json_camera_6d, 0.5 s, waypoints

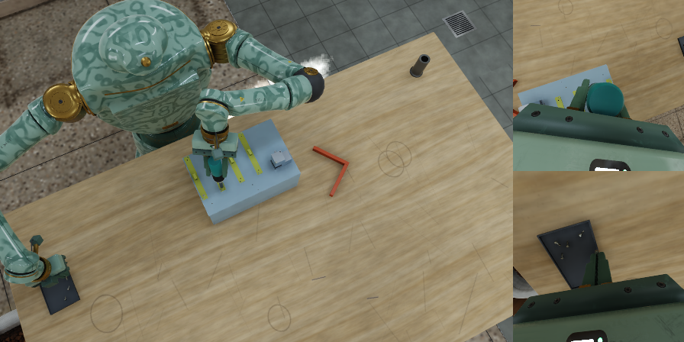R -592 315 1311, 10 31 94, 89 -46 6, 2. L -107 1 1149, -3 73 68, -100 -8 4, 33. Base. Camera 1384, 0 -32 -95
{"right": {"position": [-0.592, 0.315, 1.311], "rotation": [-0.452, -0.831, 0.325, 0.886, -0.459, 0.060], "gripper": 0.002}, "left": {"position": [-0.107, 0.001, 1.149], "rotation": [-0.081, 0.677, -0.732, -0.996, -0.078, 0.038], "gripper": 0.033}, "base": [0.000, 0.000, 0.000]}

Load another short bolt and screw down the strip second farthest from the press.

{"right": {"position": [-0.541, 0.290, 1.294], "rotation": [-0.016, -0.932, 0.363, 0.925, -0.152, -0.349], "gripper": 0.000}, "left": {"position": [-0.107, 0.003, 1.154], "rotation": [-0.081, 0.680, -0.729, -0.996, -0.077, 0.039], "gripper": 0.000}, "base": [0.000, 0.000, 0.000]}
